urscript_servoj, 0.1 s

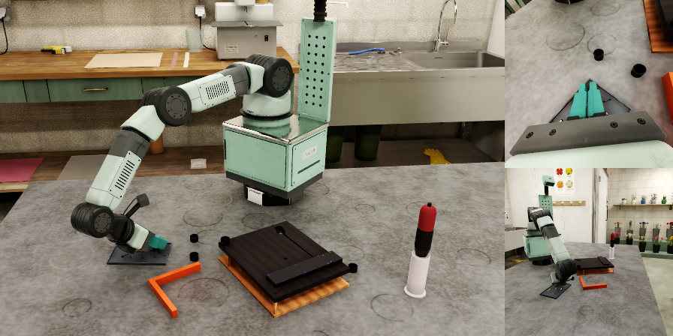R joints 7 88 16 48 -12 96 9, 453 -29 21, -77 5 -63, 7 100 0, 6. Camera 1141 840 712, -71 -58 -40, -63 78 0
servoj([0.1278, 1.5282, 0.2716, 0.8354, -0.2080, 1.6799, 0.1612])
rq_move(239)

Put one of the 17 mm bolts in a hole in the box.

servoj([0.1314, 1.4946, 0.2735, 0.8741, -0.2037, 1.6731, 0.1666])
rq_move(255)
